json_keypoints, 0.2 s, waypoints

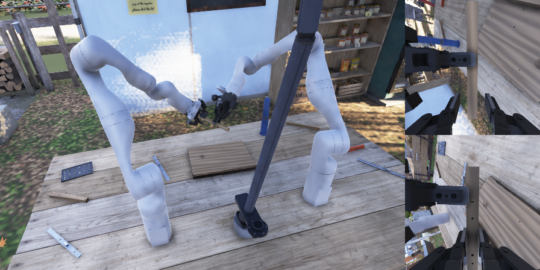R 481 -30 961, -36 61 -70, 39 -59 -71, 18. L 521 36 969, 36 -61 -71, -35 61 -71, 44. Camera -545 268 1596, 81 -17 -56, -24 -97 -5
{"right": {"points": [523.9, -103.6, 1045.9, 473.6, -19.0, 974.7, 488.4, -41.0, 948.1]}, "left": {"points": [478.2, 108.6, 1053.6, 509.9, 55.3, 945.9, 532.7, 16.0, 991.2]}}

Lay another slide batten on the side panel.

{"right": {"points": [523.7, -103.6, 1046.1, 477.0, -24.0, 968.7, 484.8, -35.8, 954.5]}, "left": {"points": [466.2, 127.0, 1074.5, 497.8, 73.5, 966.9, 520.5, 34.3, 1012.2]}}
